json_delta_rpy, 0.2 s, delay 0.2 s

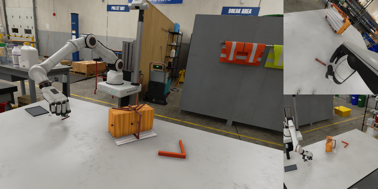R 676 126 29, 1 0 -100, -22 98 0, 3, tips 25 49 154, 26 84 157, 9 62 105, -14 57 93, -30 56 84. Base. Camera 1173 1024 503, -81 -51 -30, -56 82 10

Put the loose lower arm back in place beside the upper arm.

{"arm": {"position": {"x": -15.8, "y": -2.9, "z": -8.3}}}
